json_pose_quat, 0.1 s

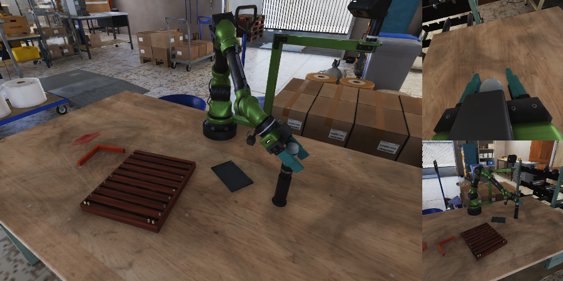R 299 419 185, 0 81 -59, 100 0 0, 58. Camera 871 459 586, -72 -42 -54, -51 86 1
{"arm": {"position": [0.299, 0.419, 0.185], "rotation": [0.323, -0.630, -0.629, -0.320], "gripper": 0.058}}

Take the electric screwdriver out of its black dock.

{"arm": {"position": [0.299, 0.420, 0.175], "rotation": [0.323, -0.630, -0.630, -0.320]}}
